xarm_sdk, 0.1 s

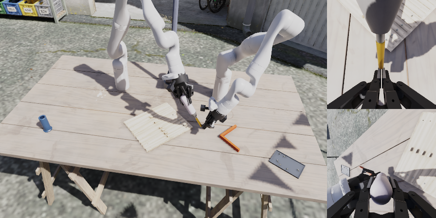R 399 124 226, 33 36 -87, -36 -80 -47, 35. L 400 243 65, 0 -45 -89, -100 1 0, 2. Camera 1323 159 1017, -72 -12 -68, -16 99 0
right.set_servo_cartesian([398.7, 124.2, 226.1, -151.6, -7.7, -28.4])
right.set_gripper_position(350)
left.set_servo_cartesian([399.5, 243.5, 64.6, 179.9, -26.7, -90.2])
left.set_gripper_position(18)

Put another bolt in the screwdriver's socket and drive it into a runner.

right.set_servo_cartesian([398.2, 122.8, 225.5, -148.2, -15.2, -14.1])
right.set_gripper_position(253)
left.set_servo_cartesian([399.6, 243.1, 65.2, 180.0, -27.1, -90.2])
left.set_gripper_position(5)
